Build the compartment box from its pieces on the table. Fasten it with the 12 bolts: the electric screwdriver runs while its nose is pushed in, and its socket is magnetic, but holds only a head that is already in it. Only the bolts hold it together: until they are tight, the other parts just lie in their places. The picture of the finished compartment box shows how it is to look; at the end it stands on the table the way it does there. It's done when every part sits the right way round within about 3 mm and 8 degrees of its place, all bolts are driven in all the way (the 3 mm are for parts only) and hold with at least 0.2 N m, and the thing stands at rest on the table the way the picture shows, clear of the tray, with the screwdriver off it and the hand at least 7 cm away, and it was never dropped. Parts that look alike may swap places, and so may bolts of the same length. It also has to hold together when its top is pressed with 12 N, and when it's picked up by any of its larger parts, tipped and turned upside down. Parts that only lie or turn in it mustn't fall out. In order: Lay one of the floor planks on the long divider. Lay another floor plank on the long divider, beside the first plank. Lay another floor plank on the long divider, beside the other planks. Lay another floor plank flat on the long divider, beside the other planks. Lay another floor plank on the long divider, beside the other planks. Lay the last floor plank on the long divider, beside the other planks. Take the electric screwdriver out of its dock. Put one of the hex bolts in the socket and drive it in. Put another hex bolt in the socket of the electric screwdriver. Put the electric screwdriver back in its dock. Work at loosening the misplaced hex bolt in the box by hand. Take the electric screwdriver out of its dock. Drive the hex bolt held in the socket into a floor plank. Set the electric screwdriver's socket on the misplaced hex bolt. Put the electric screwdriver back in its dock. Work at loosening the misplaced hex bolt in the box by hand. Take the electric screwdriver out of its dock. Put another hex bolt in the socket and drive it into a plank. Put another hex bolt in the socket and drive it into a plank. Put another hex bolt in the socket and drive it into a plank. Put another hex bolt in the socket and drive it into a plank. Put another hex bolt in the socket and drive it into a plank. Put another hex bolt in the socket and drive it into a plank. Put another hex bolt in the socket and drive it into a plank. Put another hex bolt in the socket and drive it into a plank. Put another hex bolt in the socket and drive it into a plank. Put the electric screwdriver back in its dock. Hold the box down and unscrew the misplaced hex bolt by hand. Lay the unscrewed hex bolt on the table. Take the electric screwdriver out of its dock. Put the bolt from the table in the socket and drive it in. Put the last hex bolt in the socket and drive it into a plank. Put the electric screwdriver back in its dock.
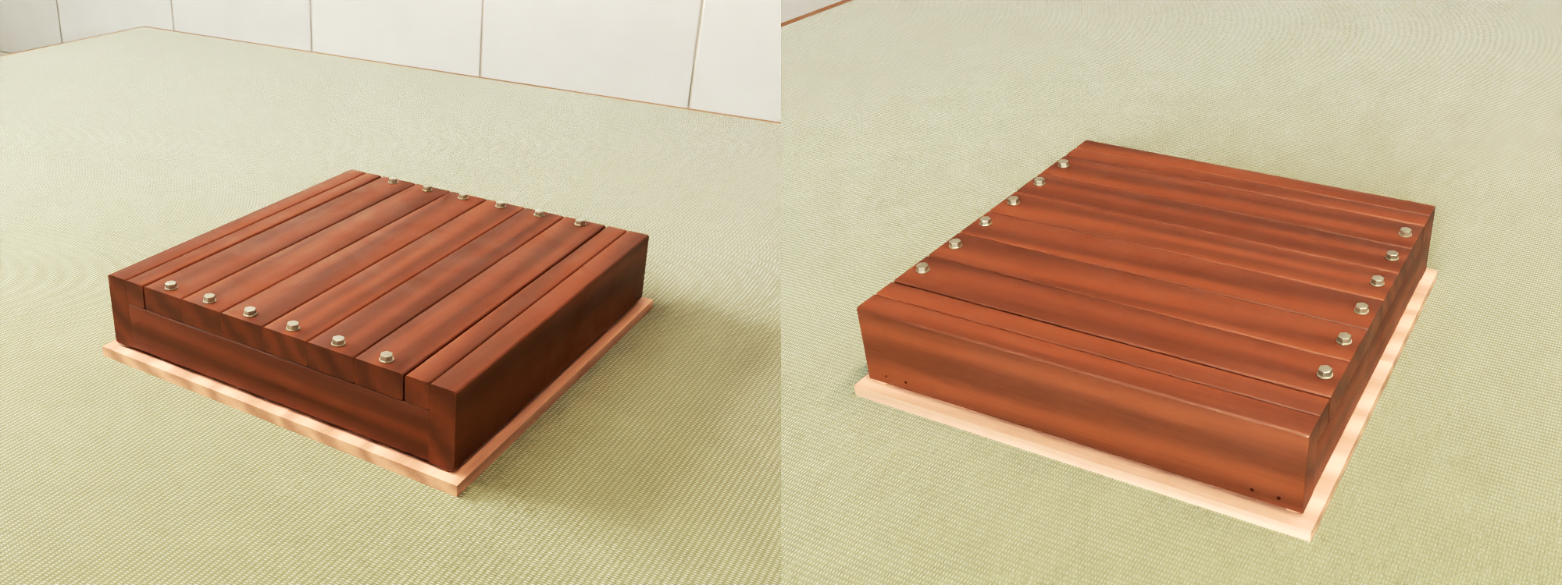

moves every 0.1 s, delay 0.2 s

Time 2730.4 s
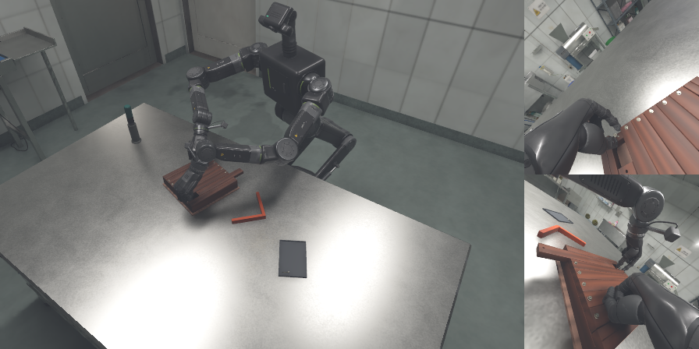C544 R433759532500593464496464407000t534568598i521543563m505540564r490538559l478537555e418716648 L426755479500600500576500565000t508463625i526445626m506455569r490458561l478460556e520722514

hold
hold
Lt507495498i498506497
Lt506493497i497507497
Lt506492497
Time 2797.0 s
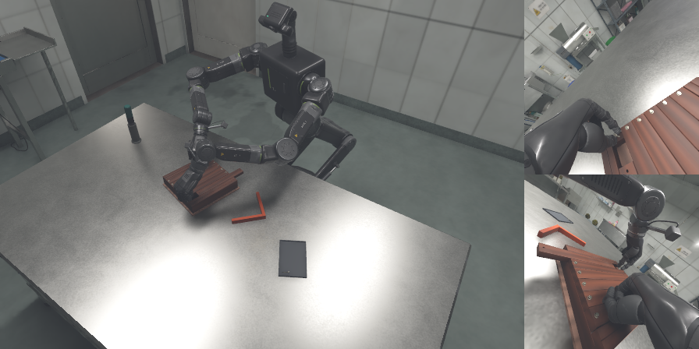C544 R433759532500593464496464407000t534568598i521543563m505540564r490538559l478537555e418716648 L426754479500600500576500565000t508460625i523450625m507455569r490458562l478459556e520722514

Li498505498
Rt498489510 Lt507492497i498506497
Lt507491497i498506497
Li498507497
Lt506490497
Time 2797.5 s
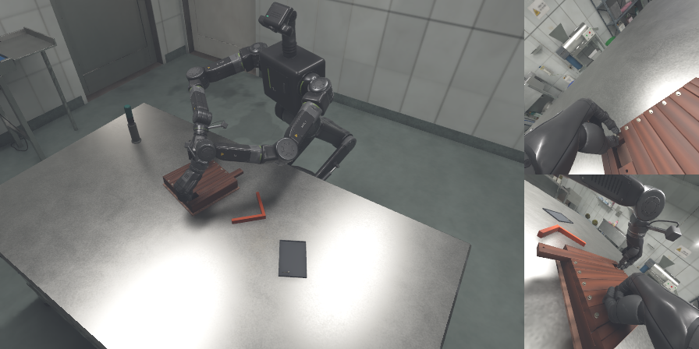C544 R433759532500593464496464407000t534568598i521543563m505540564r490538559l478537555e418716648 L426754480500600500576500565000t512463625i520448625m507455569r490458562l478459556e520722514

hold
hold
Lt501502499i499497500
Lt500504500i499494500
Rt498488509 Lt498504500
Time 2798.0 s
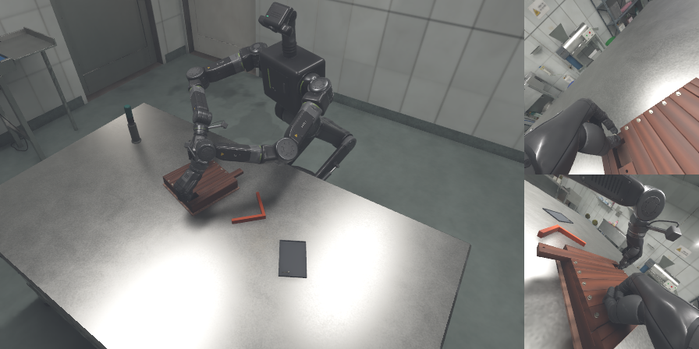C544 R433759532500593464496464407000t534568599i521543563m505540564r490538559l478537555e418716648 L426754480500600500576500565000t516463625i517447625m507455569r490458562l478459556e520722514

Lt495502500i503498500
Lt491498500i507502500
Lt491495500i509504500
Lt494494500i505505500
Lt500493499i500506499
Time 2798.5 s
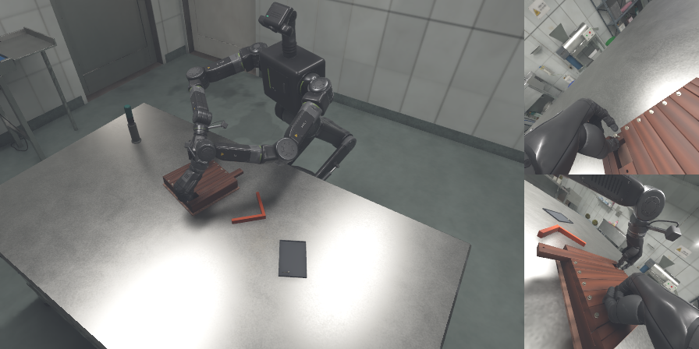C544 R433759532500593464496464407000t534568598i521543563m505540564r490538559l478537555e418716648 L426754479500600500576500565003t509466625i522443625m507455569r490458562l478459556e520722514

Lt505491498i496509497
Lt507490498i495511497
Lt508495499i497505499
Lt508495499
hold
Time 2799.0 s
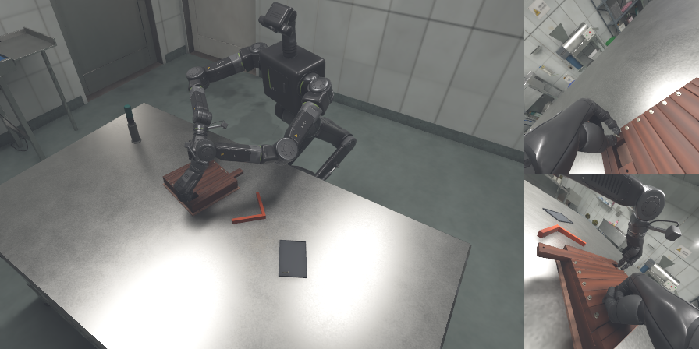C544 R433759532500593464496464407000t534568598i521543563m505540564r490538559l478537555e418716648 L426754479500600500576500565000t508460625i522449625m507455569r490458562l478459556e520722514

Lt507493498i498506497
Lt507492497
Li498507496
Lt507491497i498508497
Lt507490497
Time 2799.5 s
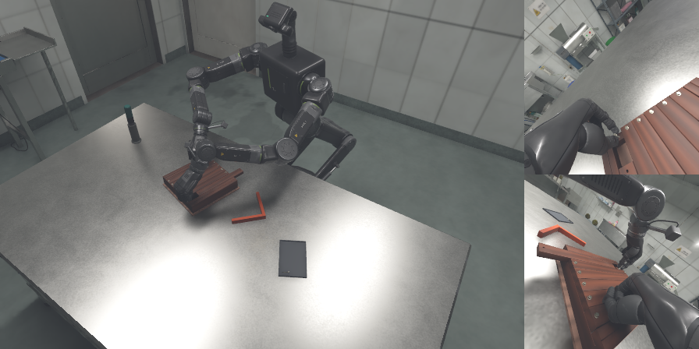C544 R433759532500593464496464407000t534568598i521543563m505540564r490538559l478537555e418716648 L426754479500600500576500565000t512463625i519447625m507455569r490458562l478459556e520722514

hold
Lt502501500i500499500
Rt499488509 Lt500504499i499496499
Li500495499
Lt497502500i503497500
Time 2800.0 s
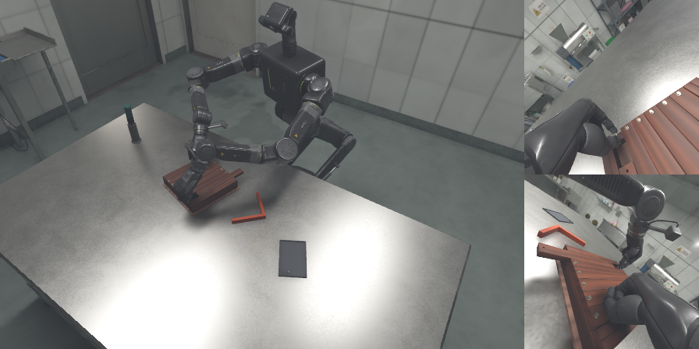C544 R433759532500593464496464407000t534568598i521543563m505540564r490538559l478537555e418716648 L426754479500600500576500565000t516465625i516445626m507455569r490458562l478459556e520722514

Lt493500500i506500500
Lt490496500i508503500
Lt492495500i507505500
Rt498488510 Lt498494500i503505500
Lt504492499i498508498
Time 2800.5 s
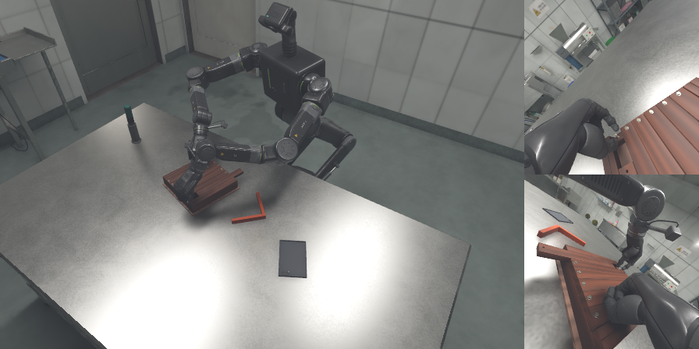C544 R433759532500593464496464407000t534568598i521543563m505540564r490538559l478537555e418716648 L426754480500600500576500565002t509466625i522443625m507455569r490458562l478459556e520722514

Lt507490498i495511497
Lt508494499i495508498
hold
Lt507494499i498504498
Lt507493498i498505497
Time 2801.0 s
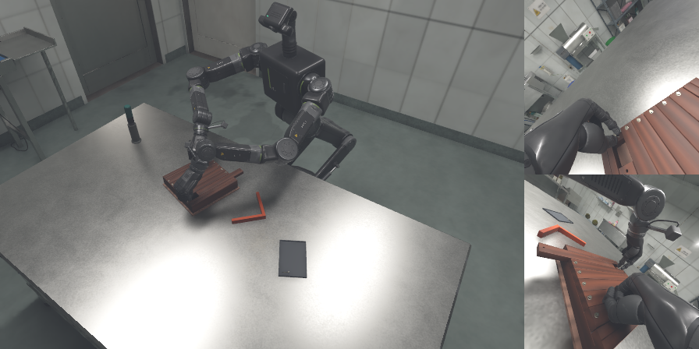C544 R433759532500593464496464407000t534568598i521543563m505540564r490538559l478537555e418716648 L426754480500600500576500565000t510461625i522449625m507455569r490458562l478459556e520722514

Lt507492497
Lt507491497i498506497
Lt506490497i498507497
hold
hold
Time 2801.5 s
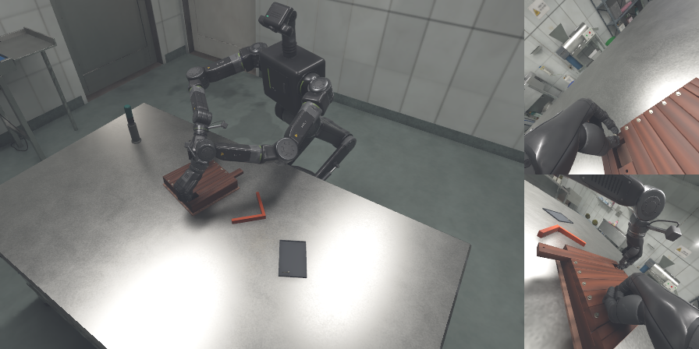C544 R433759532500593464496464407000t534568598i521543563m505540564r490538559l478537555e418716648 L426754480500600500576500565000t514463625i519447625m507455569r490458562l478459556e520722514

Lt500499499i499499500
Lt500502499i500496500
Lt499504499i499495500
Lt498503500i501496500
Lt494501500i504499500
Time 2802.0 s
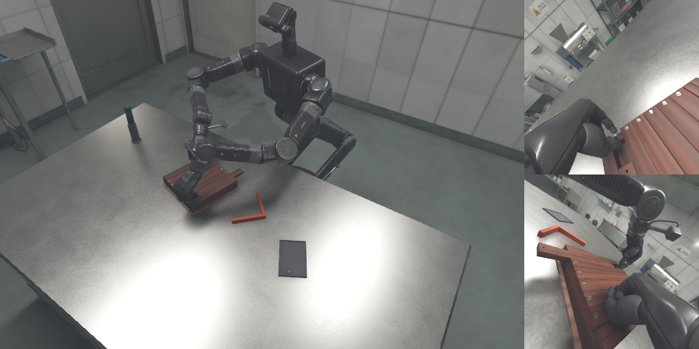C544 R433759532500593464496464407000t534568598i521543563m505540564r490538559l478537555e418716648 L426754480500600500576500565001t516465625i516444625m507455569r490458562l478459556e520722514

Lt491497500i508502500
Lt491495500i508505500
Lt496494500i505505500
Lt501493499i499507499
Lt506490498i496509497
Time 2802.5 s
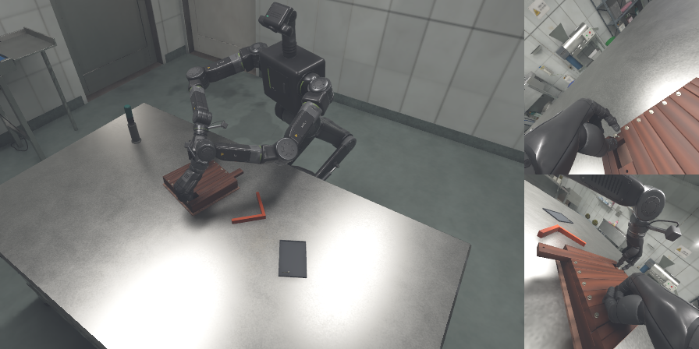C544 R433759532500593464496464407000t534568598i521543563m505540564r490538559l478537555e418716648 L426754480500600500576500565000t507465625i525445625m507455569r490458562l478459556e520722514

Lt507490498i495511497
Lt508495500i497505499
Lt508495499
Li498505497
Lt508493498i498506497
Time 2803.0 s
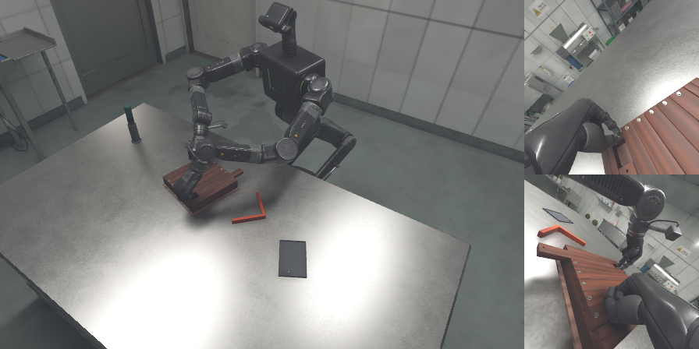C544 R433759532500593464496464407000t534568598i521543563m505540564r490538559l478537555e418716648 L426754479500600500576500565000t509461625i521449626m507455569r490458562l478459556e520722514

Lt507492497
Rt498487509 Lt507491497i498507497
Li498508497
Lt506490497
hold
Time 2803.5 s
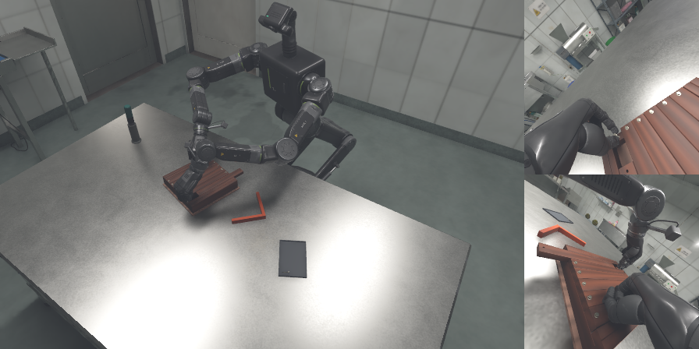C544 R433759532500593464496464407000t534568598i521543563m505540564r490538559l478537555e418716648 L426754479500600500576500565000t513463625i518447625m507455569r490458562l478459556e520722514

Rt498488510 Lt501501500i500498500
Lt500504499i499495499
Li500495499
Lt496502500i503497500
Lt493499500i507501500
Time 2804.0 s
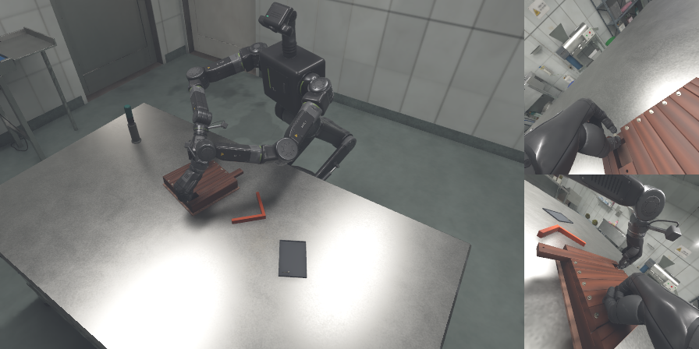C544 R433759532500593464495464407000t534568598i521542563m505540564r490538559l478537555e418716648 L426754479500600500576500565001t515465625i516444625m507455569r490458562l478459556e520722514

Lt491496500i509504500
Lt493494500i506505500
Rt498489510 Lt499494500i501506500
Lt504492499i497508498
Lt507490498i495511497
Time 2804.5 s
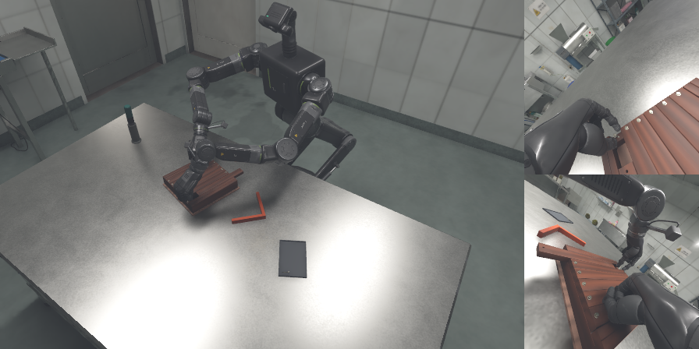C544 R433759532500593464495464407000t534568598i521542563m505540564r490538559l478537555e418716648 L426754480500600500576500565000t507464625i526445625m507455569r490458562l478459556e520722514

Rt498489509 Lt508494499i496506498
hold
hold
Lt507492498i498505498
Lt507492497i498506497
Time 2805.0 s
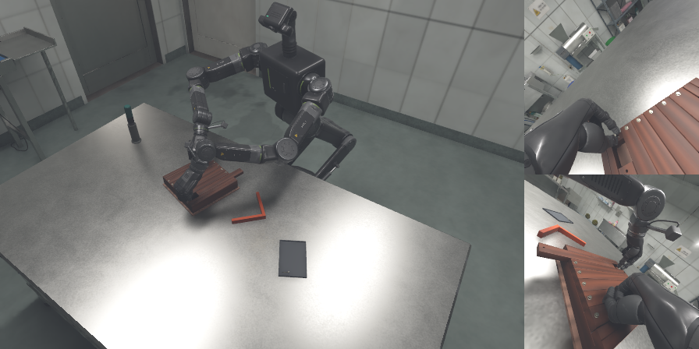C544 R433759532500593464496464407000t534568598i521543563m505540564r490538559l478537555e418716648 L426754480500600500576500565000t510462626i521449625m507455569r490458562l478459556e520722514

Lt507491497
Li499507497
Lt505489496
hold
Lt500500499i498498500
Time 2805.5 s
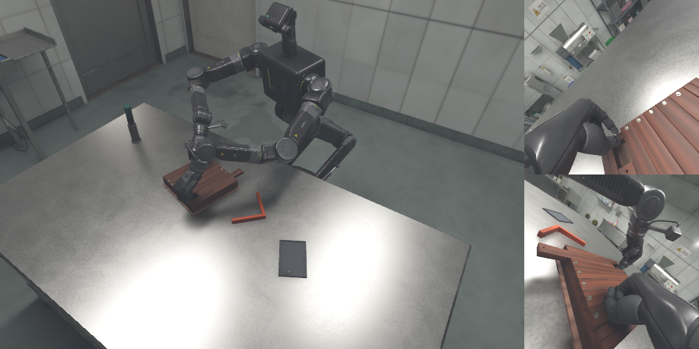C544 R433759532500593464496464407000t534568598i521543563m505540564r490538559l478537555e418716648 L426754480500600500576500565000t515463625i518447625m507455569r490458562l478459556e520722514

Lt500503500i499496500
Lt500504500i499495500
Lt498503500i502497500
Lt493500500i505499500
Lt490497500i508503500
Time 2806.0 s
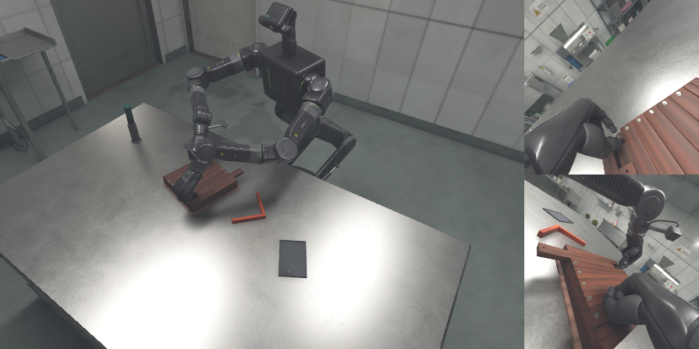C544 R433759532500593464496464407000t534568598i521543563m505540564r490538559l478537555e418716648 L426754479500600500576500565003t516467625i516442625m507455569r490458562l478459556e520722514

Lt491495500i507505500
Lt497494499i504505499
Lt502492499i498507499
Lt506490498i495510497
Lt507491498i495511497
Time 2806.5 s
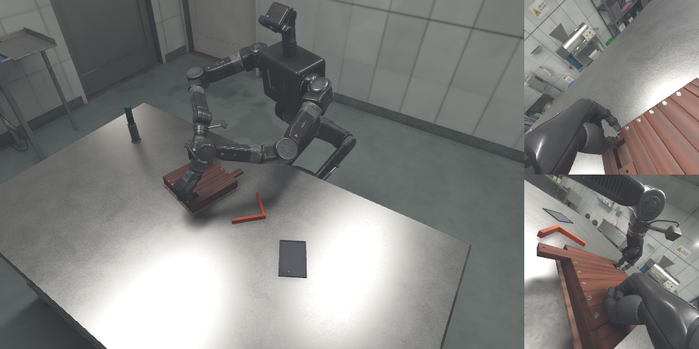C544 R433759532500593464496464407000t534568598i521543563m505540564r490538559l478537555e418716648 L426754479500600500576500565000t507463625i526446625m507455569r490458562l478459556e520722514

Lt508495499i498505498
Lt508495499i498505498
Lt508494499
Lt508493498i498506497
Lt507492497i498507497
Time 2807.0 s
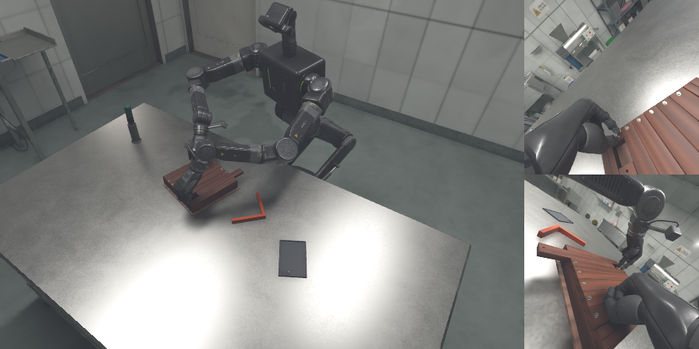C544 R433759532500593464496464407000t534568598i521543563m505540564r490538559l478537555e418716648 L426754479500600500576500565000t510462625i521448625m507455569r490458562l478459556e520722514

Lt507491497
Li499508497
Lt506490497
hold
Lt501502500i498497500
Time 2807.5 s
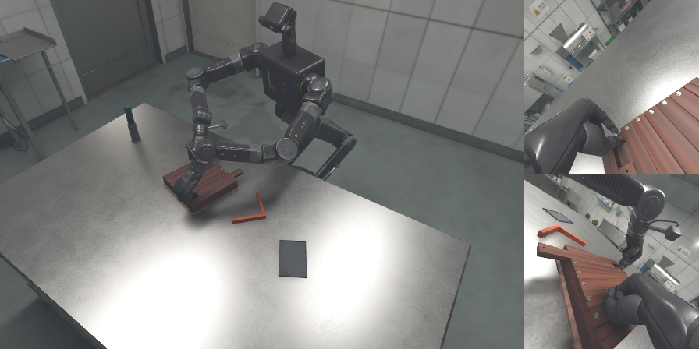C544 R433759532500593464496464407000t534568598i521543563m505540564r490538559l478537555e418716648 L426754479500600500576500565000t514463625i518447626m507455569r490458562l478459556e520722514

Lt501504500i499494500
Lt500504499
Lt496502500i504498500
Lt492498500i507502500
Lt490495500i508505500
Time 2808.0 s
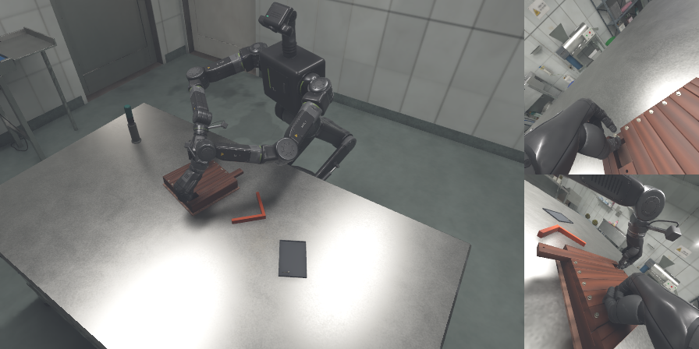C544 R433759532500593464496464407000t534568598i521543563m505540564r490538559l478537555e418716648 L426754480500600500576500565004t515467625i517441625m507455569r490458562l478459556e520722514

Lt494494499i505505499
Lt500493500i500506499
Lt505491499i497509498
Lt507490498i495511497
Lt508494499i497506498
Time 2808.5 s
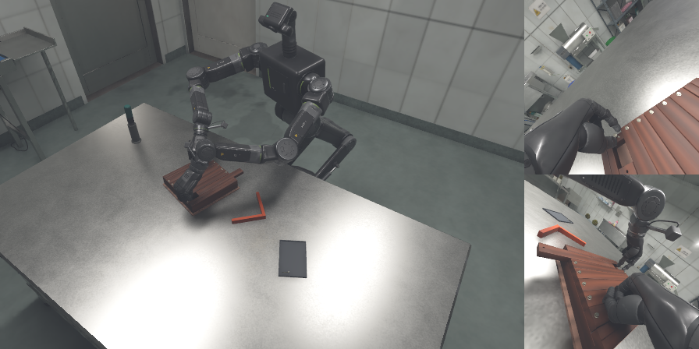C544 R433759532500593464496464407000t534568598i521543563m505540564r490538559l478537555e418716648 L426754479500600500576500565000t507462625i525446625m507455569r490458562l478459556e520722514

Lt508495499i498504498
Li498505498
Rt498490509 Lt508493498
Lt508492497i498506497
Li498507497
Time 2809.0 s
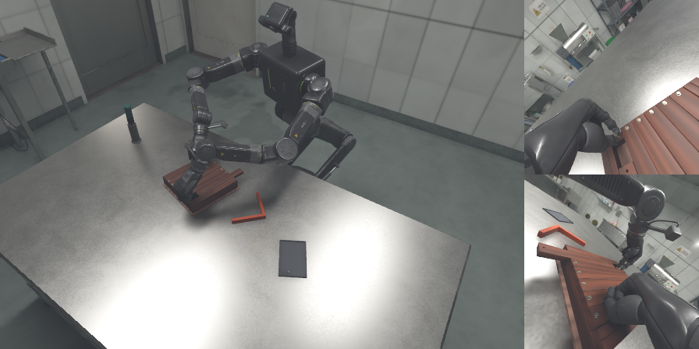C544 R433759532500593464496464407000t534568598i521543563m505540564r490538559l478537555e418716648 L426754479500600500576500565000t510462625i521448626m507455569r490458562l478459556e520722514

hold
Lt506490497
hold
Lt502501500i499498500
Lt501504499i498495499
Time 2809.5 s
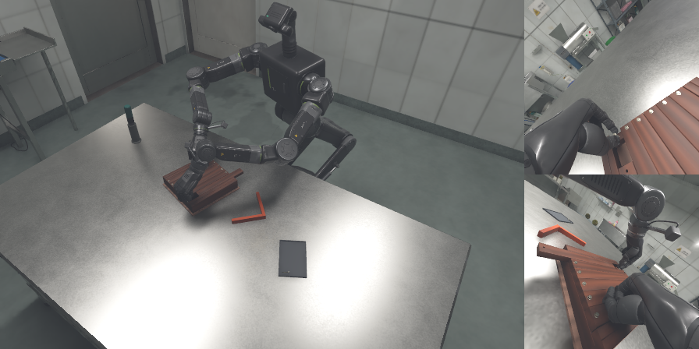C544 R433760532500593464496464407000t534568598i521543563m505540564r490538559l478537555e418716648 L426754479500600500576500565000t514463625i518446626m507455569r490458562l478459556e520722514

Rt498489509 Lt500504499
Lt497502500i501497500
Lt493500500i506500500
Lt491496500i509503500
Lt492495500i507505500
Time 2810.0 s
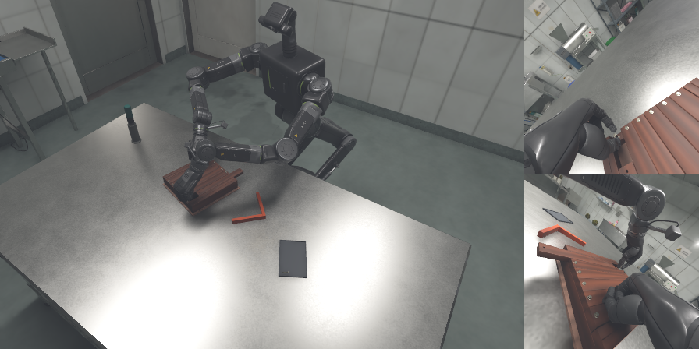C544 R433760532500593464496464407000t534568598i521543563m505540564r490538559l478537555e418716648 L426754480500600500576500565004t513467625i517442625m507455569r490458562l478459556e520722514

Lt498494500i502506500
Lt503492499i497508499
Lt507490498i495510497
Lt508494499i496507498
Lt508495499
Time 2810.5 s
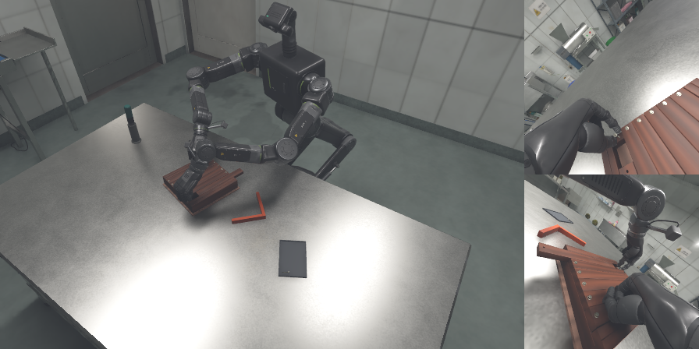C544 R433760532500593464496464407000t534568598i521543563m505540564r490538559l478537555e418716648 L426754479500600500576500565000t507461625i524448625m507455569r490458562l478459556e520722514

L500499500i498505498
Lt507493498
Lt507492498i498506497
Lt507491497
Lt507491497i498508497
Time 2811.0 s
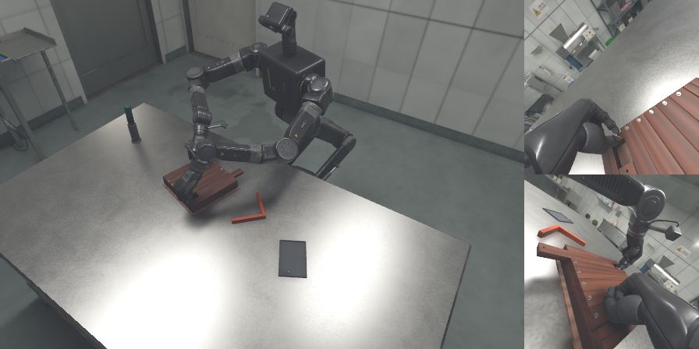C544 R433760532500593464496464407000t534568598i521543563m505540564r490538559l478537555e418716648 L426754479500600500576500565000t511462625i520448626m507455569r490458562l478459556e520722514

hold
Lt506490497
Lt502500499i500499499
Lt501502499i500497499
Lt500504499i499495499
